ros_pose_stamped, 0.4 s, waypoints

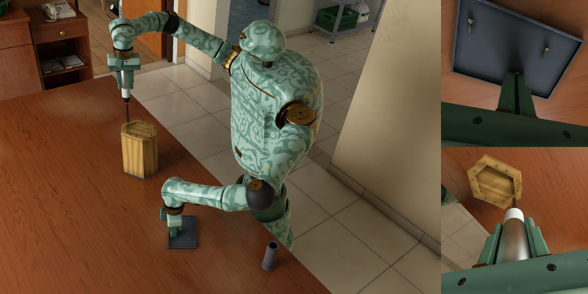R 554 -209 371, 0 0 -100, 99 -17 0, 31. L 515 226 15, 0 0 -100, 25 97 0, 2. Base. Camera 835 1080 1133, -38 -69 -62, -90 42 9
right_pose: {position: {x: 0.5539, y: -0.2095, z: 0.3710}, orientation: {x: 0.766, y: 0.643, z: 0.002, w: 0.001}}
right_gripper: {position: 0.0307}
left_pose: {position: {x: 0.5146, y: 0.2262, z: 0.0150}, orientation: {x: -0.128, y: -0.992, z: 0.000, w: 0.002}}
left_gripper: {position: 0.0024}
base: {forward: 0.0000, left: 0.0000, turn_left: 0.000}

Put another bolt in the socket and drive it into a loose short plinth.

right_pose: {position: {x: 0.5536, y: -0.2083, z: 0.3706}, orientation: {x: 0.765, y: 0.643, z: 0.001, w: -0.001}}
right_gripper: {position: 0.0000}
left_pose: {position: {x: 0.5150, y: 0.2261, z: 0.0136}, orientation: {x: -0.128, y: -0.992, z: 0.000, w: 0.002}}
left_gripper: {position: 0.0054}
